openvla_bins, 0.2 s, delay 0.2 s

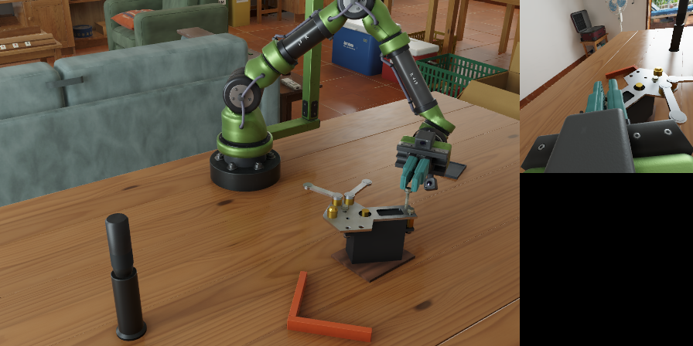R 273 15 1052, -45 50 -74, -89 -21 40, 9. Camera 647, 0 -89 -46

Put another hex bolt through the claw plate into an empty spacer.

128 131 129 128 128 128 1
